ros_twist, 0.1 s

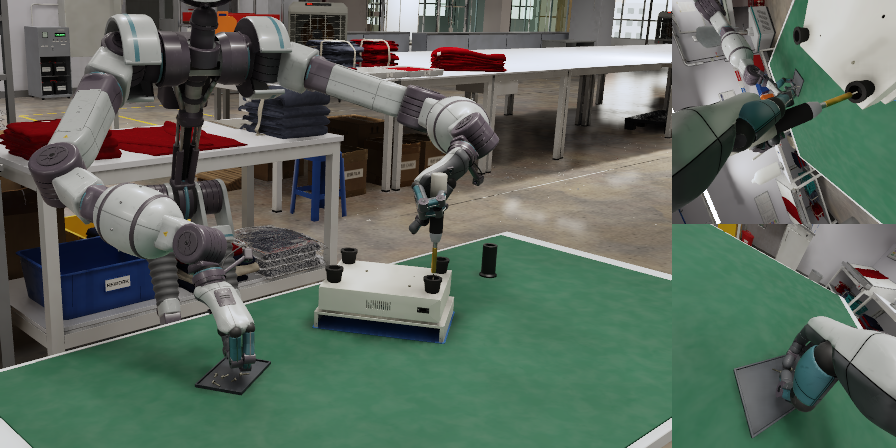R 911 -231 20, 0 7 -100, 100 -3 0, 0, tips 24 45 133, 27 71 135, 9 54 91. L 951 210 288, 83 -31 -46, 43 88 18, 0, tips 84 -118 98, 31 -53 101, 7 -52 91. Base. Camera 2297 -789 715, -84 47 -26, 48 88 3

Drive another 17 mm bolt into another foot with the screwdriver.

right_twist: {linear: {x: 0.012, y: 0.019, z: -0.025}, angular: {x: -0.02, y: 0.01, z: 0.21}}
right_gripper: {position: 0.001}
right_thumb: {thumb_x: 0.000, thumb_y: 0.000, thumb_z: 0.000}
right_index: {index_x: 0.000, index_y: 0.000, index_z: 0.000}
right_middle: {middle_x: 0.000, middle_y: 0.000, middle_z: 0.000}
left_twist: {linear: {x: 0.006, y: -0.004, z: -0.051}, angular: {x: 0.00, y: 0.00, z: 0.00}}
left_gripper: {position: 0.000}
left_thumb: {thumb_x: 0.000, thumb_y: 0.000, thumb_z: 0.000}
left_index: {index_x: 0.000, index_y: 0.000, index_z: 0.000}
left_middle: {middle_x: 0.000, middle_y: 0.000, middle_z: 0.000}
cmd_vel: {linear: {x: 0.000, y: 0.000}, angular: {z: 0.00}}
